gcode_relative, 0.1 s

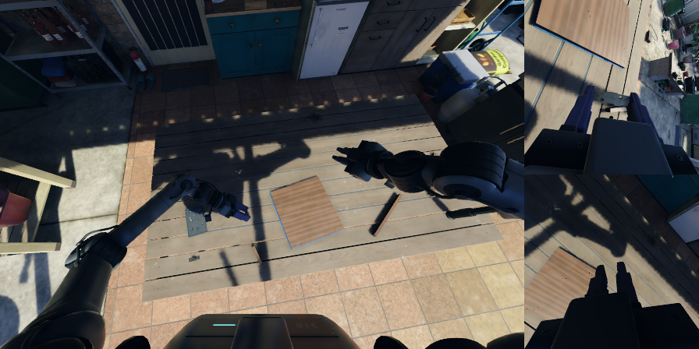R 475 -246 451, 58 28 -76, 78 -47 42, 17. L 334 73 172, -27 -76 -59, -76 -21 61, 50. Base. Head 0 69. Camera 216 0 944, 36 0 -93, 0 -100 0

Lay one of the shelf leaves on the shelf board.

T1 G91 G1 X-6.0 Y13.7 Z-16.0 A2.2 B-3.2 C6.3 S17.4
T2 G91 G1 X6.3 Y-11.6 Z12.4 A-5.8 B1.5 C3.5 S40.5
